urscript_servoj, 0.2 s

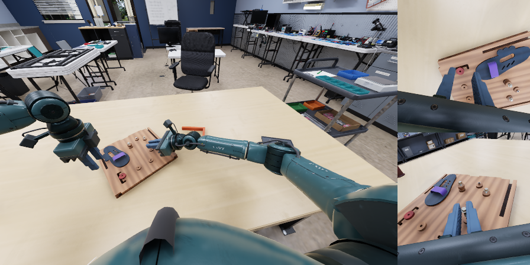R joints 56 19 -77 79 -98 16 -26, 555 109 62, 40 85 -34, 91 -42 1, 11. L joints 100 57 -102 108 94 -85 140, 442 261 132, 0 0 -100, 100 -1 0, 32. Torso joints 323. Base. Head -12 42. Camera 111 -18 498, 73 -16 -67, -21 -98 0
servoj([0.9734, 0.3319, -1.3503, 1.3792, -1.7089, 0.2753, -0.4507]) # right
rq_move(230) # right
servoj([1.7507, 0.9926, -1.7886, 1.8807, 1.6445, -1.4756, 2.4395]) # left
rq_move(181) # left
set_torso([0.323])
set_base([0.000, 0.000, 0.0000])
set_head([-0.2108, 0.7294])

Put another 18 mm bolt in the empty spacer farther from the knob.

servoj([0.9687, 0.3336, -1.3504, 1.3748, -1.6747, 0.2697, -0.5077]) # right
rq_move(255) # right
set_base([0.000, 0.000, 0.0002])
